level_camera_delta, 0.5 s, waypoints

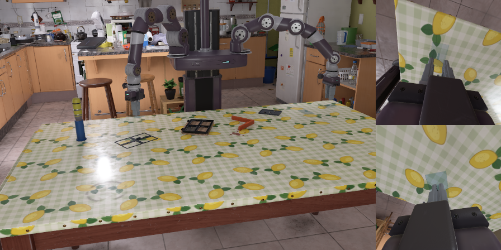R -283 538 1764, 0 100 -1, -61 -1 -80, 5. L 804 544 2000, 0 100 0, 27 0 -96, 24. Base. Camera 602, -1 33 94, 100 3 0

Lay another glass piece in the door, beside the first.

R676491430498568494495 L500500500 B500500500
